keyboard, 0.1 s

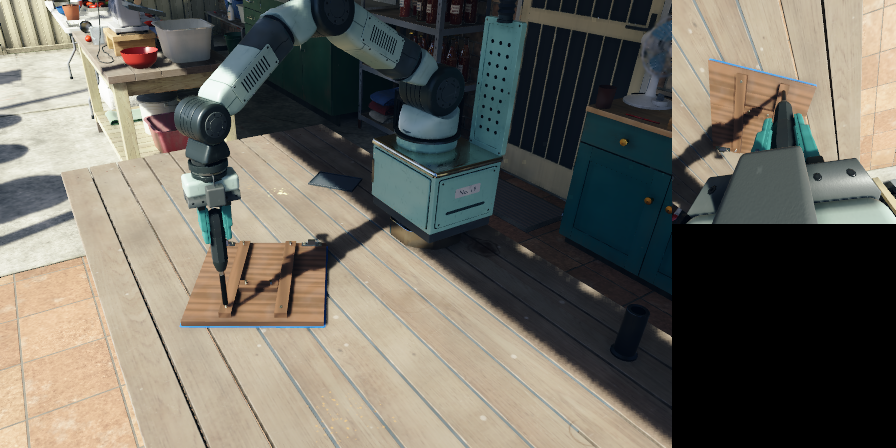R -227 524 886, 0 100 0, -91 0 -41, 29. Camera 729, 0 49 87, 100 0 0

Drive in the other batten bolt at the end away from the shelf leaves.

> f1 x29
